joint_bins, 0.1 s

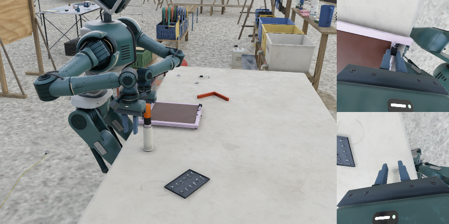R joints 122 111 -116 120 -98 99 -70, 270 -491 152, 0 0 -100, -98 18 0, 29. L joints 69 -5 -100 107 -112 89 24, 228 -100 39, 0 0 -100, -100 1 0, 14. Torso joints 358. Base. Camera 602 -1594 738, -15 90 -41, 99 17 1

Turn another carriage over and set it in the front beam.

128 128 128 128 128 128 128 66 128 128 128 128 128 128 128 0 128 128 128 128
